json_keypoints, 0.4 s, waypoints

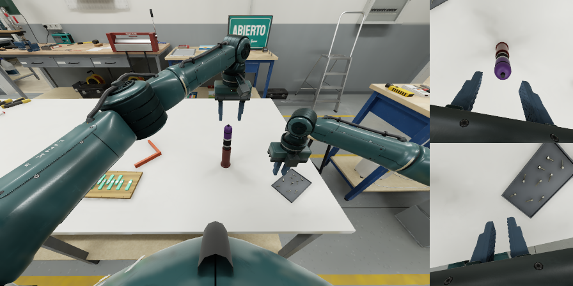R 439 -230 122, -1 -1 -100, -3 -100 1, 19. L 572 -53 266, 1 0 -100, -1 100 0, 56. Base. Head 0 42. Camera 113 0 552, 74 0 -67, 0 -100 0
{"right": {"points": [440.1, -229.0, 242.4, 439.9, -210.3, 122.3, 438.8, -249.5, 122.6]}, "left": {"points": [570.6, -53.3, 386.1, 571.6, -15.1, 266.2, 572.1, -91.0, 266.1]}, "base": [0.0, 0.0, 0.000], "head": [0.003, 0.733]}

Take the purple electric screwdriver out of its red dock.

{"right": {"points": [439.9, -229.0, 242.3, 439.9, -210.3, 122.2, 438.8, -249.5, 122.5]}, "left": {"points": [573.2, -51.1, 284.4, 574.3, -12.7, 164.4, 574.9, -89.4, 164.4]}, "base": [0.0, 0.1, 0.000]}
